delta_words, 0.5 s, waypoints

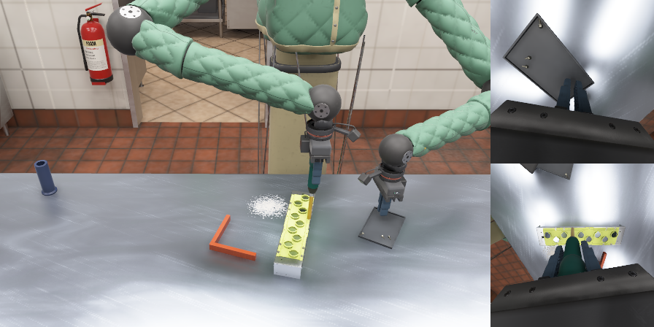R 182 680 949, 0 100 -1, -2 -1 -100, 34. L 402 846 1002, 0 100 0, -10 0 99, 9. Base. Camera 877, 0 56 83, 100 0 0

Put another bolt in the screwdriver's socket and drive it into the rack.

R down 6 tipaway 0 close 34 L right 0 tipaway 0 open 1 B500500500
